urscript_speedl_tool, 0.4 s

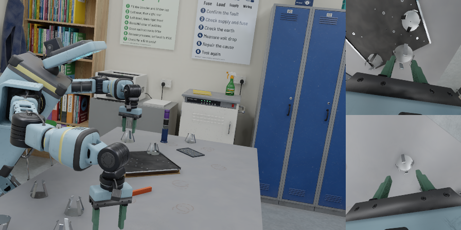R -127 541 992, 0 100 0, -87 0 -50, 65. L -180 490 1923, -1 100 1, -97 -1 25, 43. Base. Camera 649, 2 20 98, 99 -11 0

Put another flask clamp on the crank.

speedl(in_tool([0.000, 0.000, 0.000, 0.00, 0.00, 0.00]), a=5) # right
rq_move(104) # right
speedl(in_tool([0.022, -0.012, 0.001, -0.01, 0.00, 0.13]), a=5) # left
rq_move(179) # left
set_base([0.000, 0.000, 0.000])
